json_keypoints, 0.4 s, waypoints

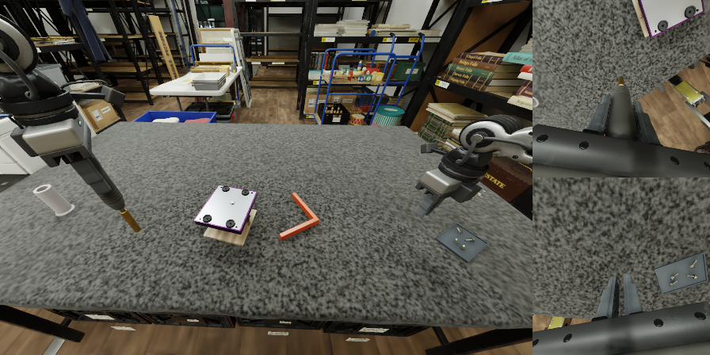R 413 -410 108, 0 1 -100, 27 -96 -1, 9. L 391 299 243, 0 0 -100, -81 -58 0, 32. Base. Camera 125 -2 463, 77 -2 -64, -3 -100 0
{"right": {"points": [413.3, -410.8, 228.0, 409.2, -395.7, 108.2, 417.2, -423.7, 107.9]}, "left": {"points": [390.4, 299.0, 363.2, 369.6, 284.1, 243.2, 411.5, 314.2, 243.3]}, "base": [0.0, 0.0, 0.000]}

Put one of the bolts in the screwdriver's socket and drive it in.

{"right": {"points": [404.1, -467.6, 203.4, 409.3, -453.1, 83.5, 398.1, -480.4, 83.3]}, "left": {"points": [390.3, 298.8, 364.2, 382.2, 293.1, 244.2, 398.6, 304.9, 244.2]}}
